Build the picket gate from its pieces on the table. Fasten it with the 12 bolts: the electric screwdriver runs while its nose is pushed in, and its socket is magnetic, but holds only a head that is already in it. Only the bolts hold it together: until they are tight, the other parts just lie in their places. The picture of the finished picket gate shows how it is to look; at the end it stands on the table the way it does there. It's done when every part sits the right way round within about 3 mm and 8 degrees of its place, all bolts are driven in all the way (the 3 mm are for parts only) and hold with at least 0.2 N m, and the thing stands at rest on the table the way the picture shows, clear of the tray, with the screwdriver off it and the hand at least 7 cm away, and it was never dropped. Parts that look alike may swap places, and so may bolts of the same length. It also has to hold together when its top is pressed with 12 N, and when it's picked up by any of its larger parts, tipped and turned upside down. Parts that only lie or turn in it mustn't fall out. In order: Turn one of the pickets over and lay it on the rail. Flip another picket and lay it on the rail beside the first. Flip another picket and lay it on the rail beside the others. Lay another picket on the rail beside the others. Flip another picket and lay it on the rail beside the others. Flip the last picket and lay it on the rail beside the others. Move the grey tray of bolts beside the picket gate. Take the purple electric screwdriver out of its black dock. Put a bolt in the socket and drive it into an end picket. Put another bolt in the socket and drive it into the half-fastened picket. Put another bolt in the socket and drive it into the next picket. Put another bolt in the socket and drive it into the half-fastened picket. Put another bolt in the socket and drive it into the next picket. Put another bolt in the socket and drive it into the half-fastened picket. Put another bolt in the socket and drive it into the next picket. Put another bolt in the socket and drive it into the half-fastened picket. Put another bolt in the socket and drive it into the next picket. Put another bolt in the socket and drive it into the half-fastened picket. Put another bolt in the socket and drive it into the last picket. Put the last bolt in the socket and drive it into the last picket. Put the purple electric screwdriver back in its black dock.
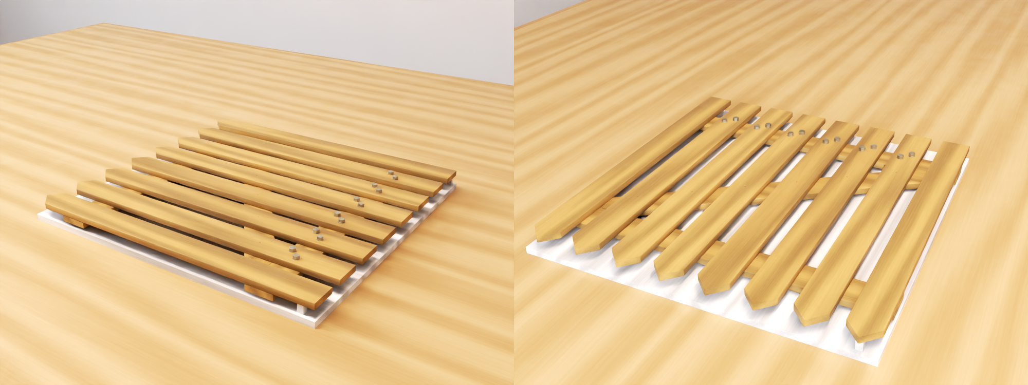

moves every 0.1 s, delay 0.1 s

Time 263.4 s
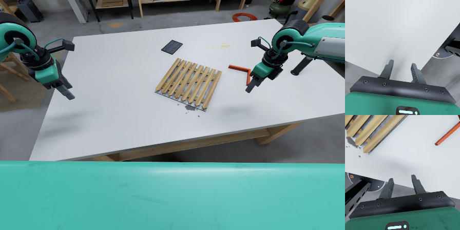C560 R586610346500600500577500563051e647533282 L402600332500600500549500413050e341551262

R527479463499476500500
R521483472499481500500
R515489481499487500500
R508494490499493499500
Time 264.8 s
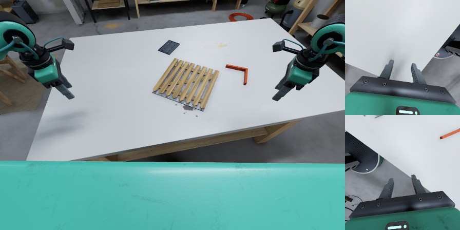C559 R598600331501600500551500586051e658540261 L402600332500600501549500413050e341551263

B520487448
B523485440
B525483433
B527481427
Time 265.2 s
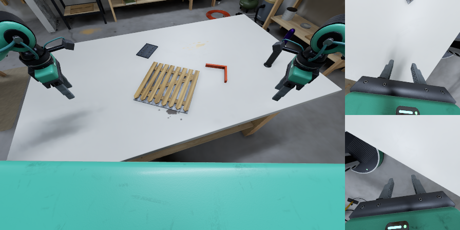C559 R598601331501600500551500586051e658540261 L402600332500600500549500413050e341551262

B529480422
B530479419
B530478417
B530479419
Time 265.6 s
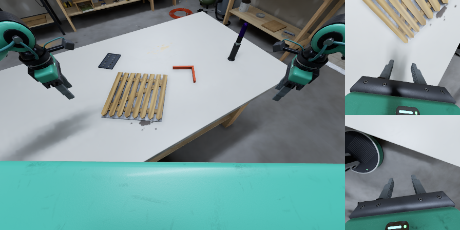C560 R598601331501600500551500586051e658540260 L402600332500600500549500413050e341551262

B530479420
B529480424
B526482429
B524484436
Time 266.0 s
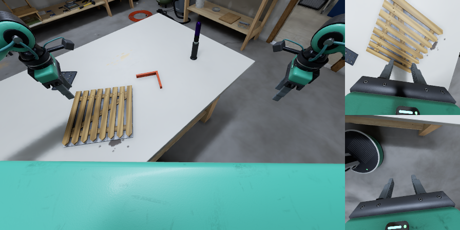C560 R598601331501600500551500586051e657540260 L402600332500600500549500413050e341551262

B521485443
B518488453
B514491462
B510494473
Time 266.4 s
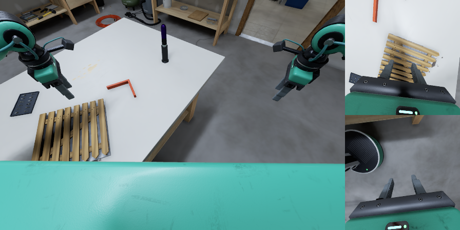C560 R597601331501600500551500586051e657540260 L402600332500600500549500413050e340551262

B506496484
hold
hold
hold
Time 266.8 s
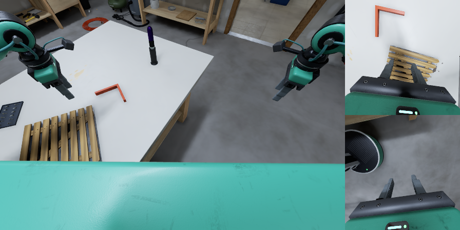C560 R598601331501600500551500586051e657540260 L402600332500600500549500413050e340551262

hold
hold
hold
hold
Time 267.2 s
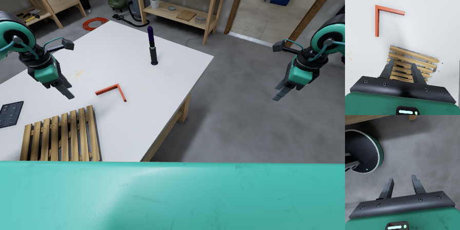C560 R598601331501600500551500586051e657540260 L402600332500600500549500413050e341551262

hold
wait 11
L497500499500499500500
L492502499500497500500
L483504500500494500540
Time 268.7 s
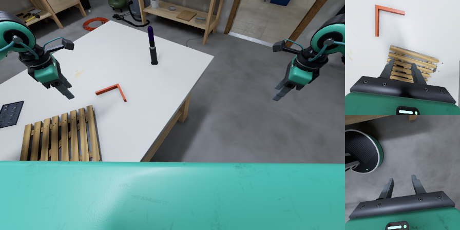C560 R598601331501600500551500586051e657540260 L402600332500600500550500413050e341551262

L472507501500491500540
L462510501500487500540
L455513500500484500533
L450514500501482500500
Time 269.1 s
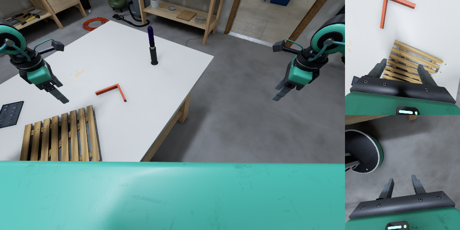C560 R598601331501600500551500586051e657540260 L391603332500600500560500420096e339553255

L448514500501481500500
L447515501500482501500
L448516502500482501500
L449516501500482500500
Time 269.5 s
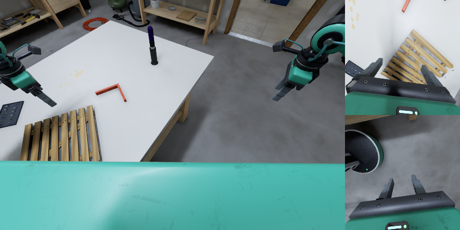C559 R598601331501600500551500586051e657540261 L370609333500600500579500439110e337554245

L448515501500482500500
L448514501500482501500
L449514503501482501500
L449515504501482501500
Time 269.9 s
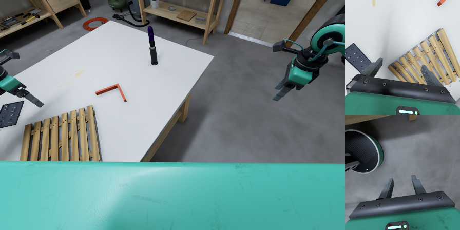C559 R598601331501600500551500586051e657540261 L348616334500600500592500462110e337555242

L449514504500482501500
L450514503500482501500
L450514503501482500500
L449515503501482500500
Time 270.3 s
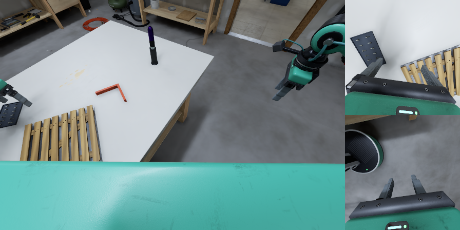C560 R598601331501600500551500586051e657540261 L326623335500600500599500487110e337556244

L449515502500482501500e503500521
L452514502500482501500
L458511502500484501500
L467509501500488501500
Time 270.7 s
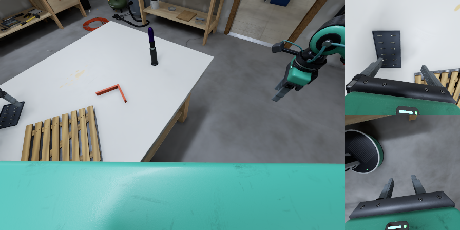C559 R598602331501600500551500586051e658541261 L305631336501600500599499514110e339557252

L477505501501492501500
L487503501501495501500
hold
hold
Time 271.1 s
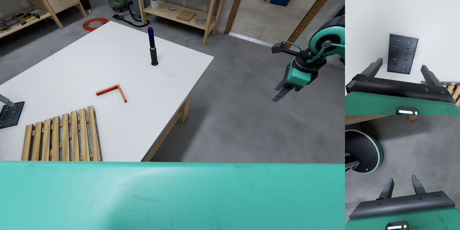C560 R598602331501600500551500586051e658541261 L293634336500600500596500527110e340559258

hold
hold
hold
L500498499
hold
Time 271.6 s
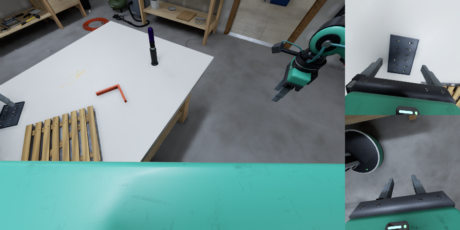C560 R598602331501600500551500586051e658541261 L293634337500600500596500528110e340560258

hold
L501499500
L501503499
L500508498
L499515498
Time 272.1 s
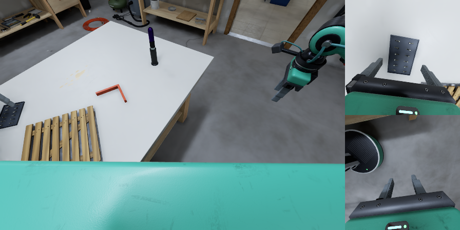C560 R598602331501600500551500586051e658541261 L293635337500600500596500528110e340560259

L499521499500499500500
L500522499
L500520499
L500515498
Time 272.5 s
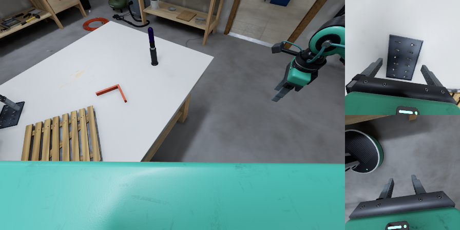C560 R598602331501600500551500586051e658541261 L293643337500600500596500528110e341562261

L500510498
L501506499
hold
L500500500
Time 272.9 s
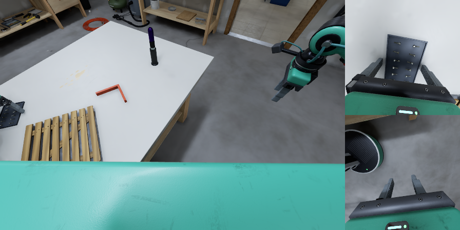C560 R598602331501600500551500586051e658541261 L293649336500600500596500529110e342564263

L500499499
hold
hold
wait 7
L501498499500500500460
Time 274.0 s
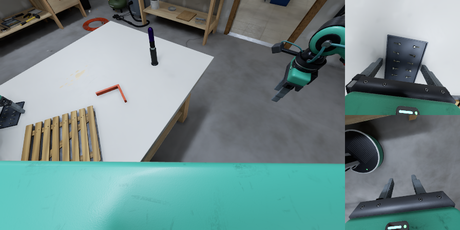C560 R598602331501600500551500586051e658541261 L292649336500600500596500528110e342564263

L501498499500500500460
L501498499500500500460
L500498499500500500490
L500498499500500500490
L500498499500500500490
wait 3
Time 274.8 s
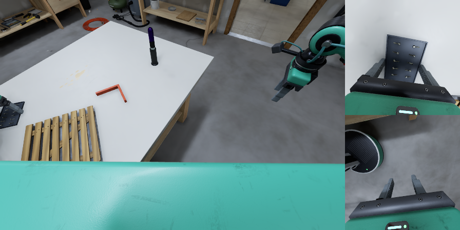C560 R598602331501600500551500586051e658541261 L292649336500600500596500528096e342564263

L501496499
L501493499
L501487499
L502480499
L504471499
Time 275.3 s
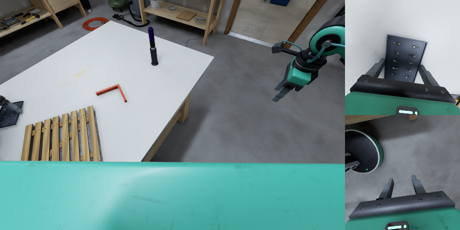C560 R598602331501600500551500586051e658541260 L293647336500600500596500528096e342564262

L506469500501501500500
L513473503501504500500
L521480506500506500500
L530487509500507500500
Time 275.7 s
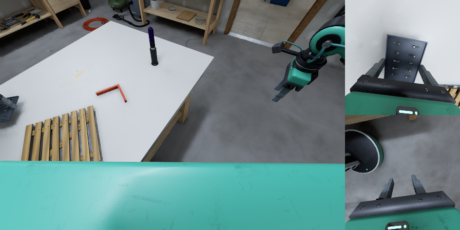C560 R598602331501600500551500586051e658541260 L296637337500600500597500525096e340560258

L536491511500509500500
L538492511500510500500
L538492510500509500500
L538493509500509500500
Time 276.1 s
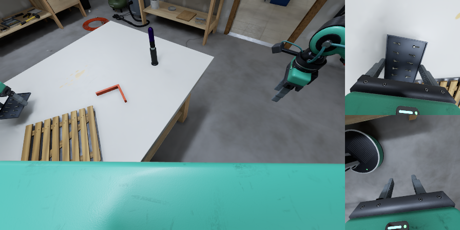C560 R598602331501600500551500586051e658541260 L310635342499600500599501512096e340559255

L538494509500510500500
L539494509500510500500
L540494510500510499500
L539493509500510499500e502498509
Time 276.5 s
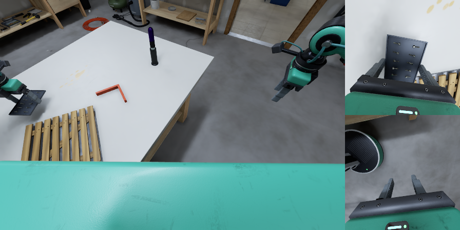C560 R598602331501600500551500586051e658541260 L326634346499600500600501498096e340559256

L539492509500509500500
L539492510501509500500
L539494512500510500500
L538494511500510500500
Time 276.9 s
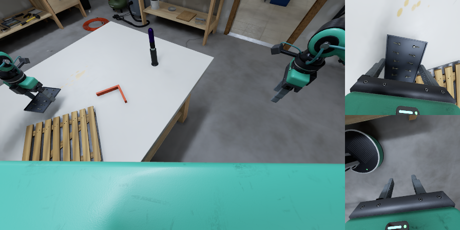C560 R598603331501600500551500586051e658541260 L342634351500600500599500484096e340560259

L538494511500510500500
L538494509500509500500e505499516
Re499502502 L538494509500510500500
L537493510500510500500e506500519
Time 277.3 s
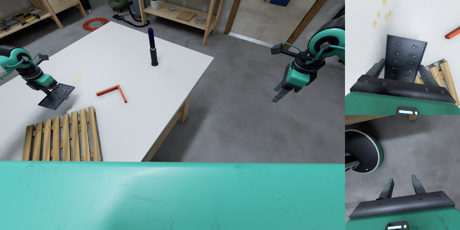C560 R598603331501600500551500586051e658541260 L358634356500600500596500470096e342561264

L537494511500510500500
L538492512501509500500
L538494510500509500500
L537493510500510500500
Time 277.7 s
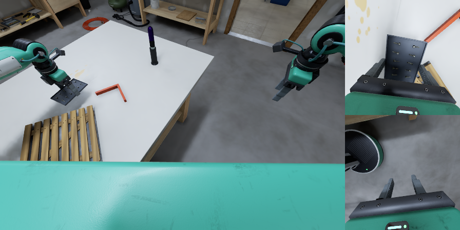C560 R598601331501600500551500586051e658540260 L373631361500600500590501457096e345559272

L537493510500510500500
L538493511500510500500
L537493511500509499500
L537493511501509499500
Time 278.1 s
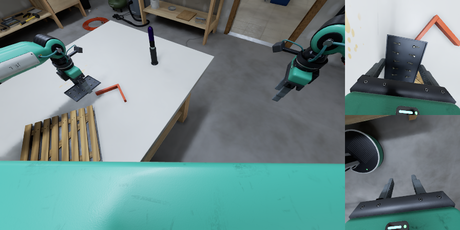C560 R598601331501600500551500586051e658540260 L388630365500600500583500444096e349560281

L537494510501510500500e515499525
Re499497503 L538494510500510500500
L539493510500510500500e519500526
L538493510500510500500
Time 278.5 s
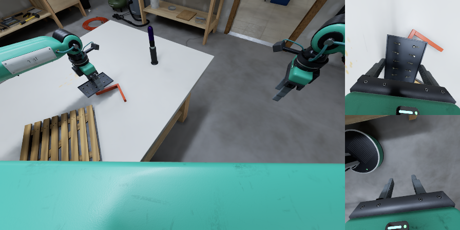C560 R598601331501600500551500586051e657541260 L404629370500600500575500433096e354560290

L538497509500509500500
L537495511501509500500
L537494511501510500500
L536493510500510500500
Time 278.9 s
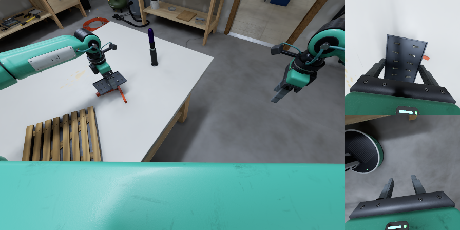C560 R598603331501600500551500586051e657541260 L420630375500600500564500423096e362563300

L536493509500509500500e524498524
L533494509500508500500
L528495507501508500500
L520495505501506500500
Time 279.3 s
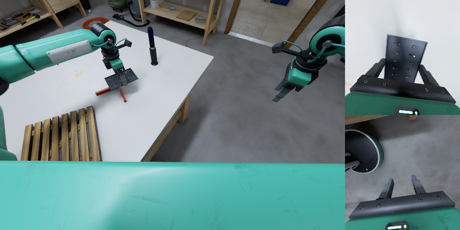C560 R598602331501600500551500586051e657541260 L434628379500600500554500416096e371562309

L513496502500503500500
hold
hold
L499496499
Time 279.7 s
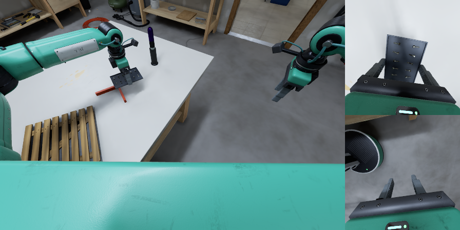C560 R598602331501600500551500586051e657541260 L439628381500600500550500413096e376562313

hold
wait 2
B500500504
B500501512
B499501522
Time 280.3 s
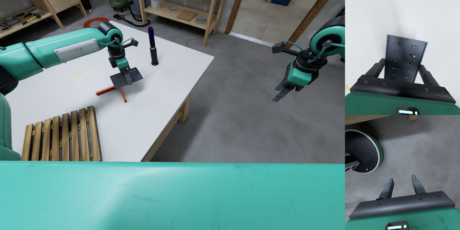C560 R598602331501600500551500586051e657541260 L439628381500600500550500413096e376562313

B499502531
B499502541
B499503549
B498503557
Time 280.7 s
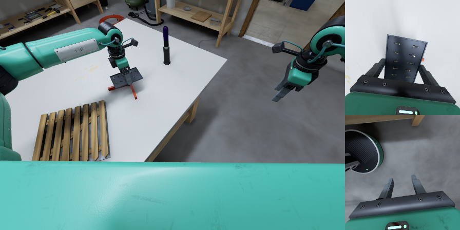C560 R598602331501600500551500586051e658541257 L439628381500600500550500414096e377562315

B498504564
B498504570
B498504575
B498504580
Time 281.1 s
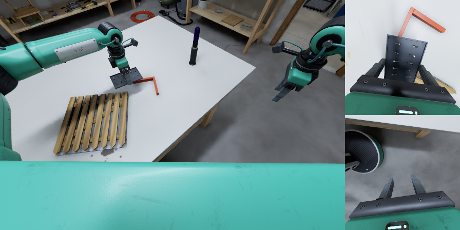C560 R598602331501600500551500586051e659541255 L439628381500600500550500414096e378562316

B498505583
B498505584
B497505584
B497505584
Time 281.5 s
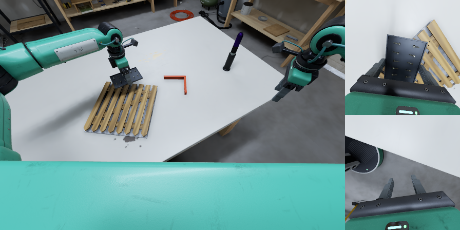C560 R598602331501600499551500586051e659541255 L439628381500600500550500414096e379562316

B498505582
B498504579
B498504575
B498504570
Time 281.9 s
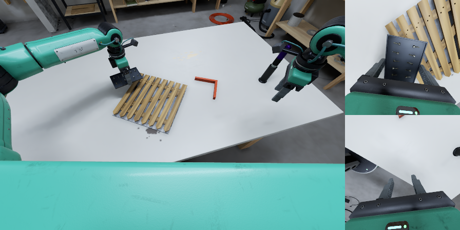C560 R598602331501600499551500586051e659541255 L439628381500600500550500414096e379562316

B498504563
B498503556
B499502549
B499502541
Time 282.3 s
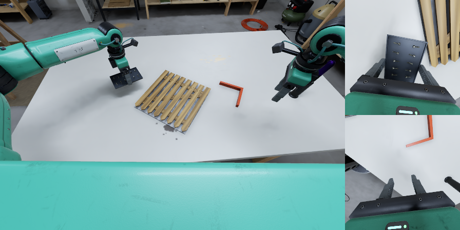C560 R598602331501600500551500586051e659541257 L439628381500600500550500414096e378562315

B499502531
B499501521
B500501512
hold
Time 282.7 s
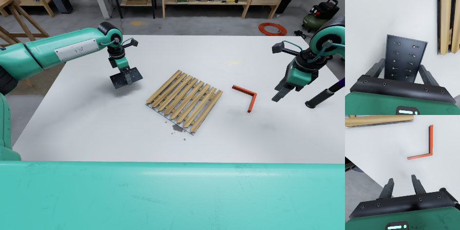C560 R598602331501600500551500586051e658541259 L439628381500600500550500414096e376562313

hold
hold
hold
hold
hold
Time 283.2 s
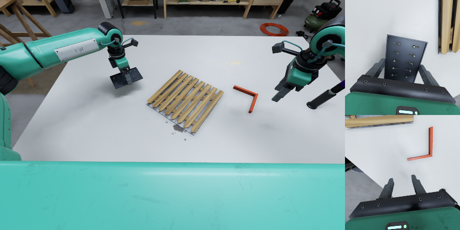C560 R598602331501600500551500586051e657541260 L439628381500600500550500413096e376562313

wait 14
L500498499
L500501499
L502508499
L503514500500501500500
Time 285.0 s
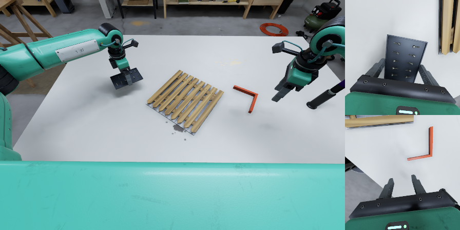C560 R598602331501600500551500586051e657541260 L439629381500600500550500414096e376563313

L504520500
L504524500
L504523499500501500500
L503520498
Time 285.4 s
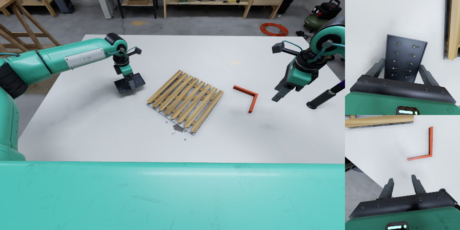C560 R598602331501600500551500586051e657541260 L441640381500600500549500413096e378567314

L502514498
L501510498
L500506499
L500503499
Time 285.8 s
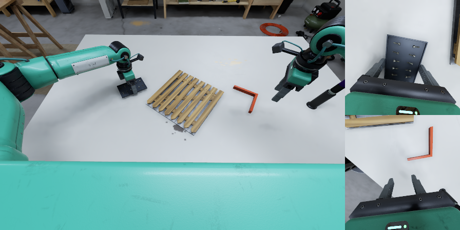C560 R598602331501600500551500586051e657541260 L441647381500600500549500413096e380571314

L500501499
L499500499
L499499499
hold
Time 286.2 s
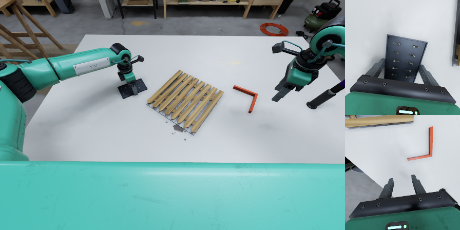C560 R598602331501600500551500586051e657541260 L441649381500600500549500413096e380572315

hold
hold
hold
hold
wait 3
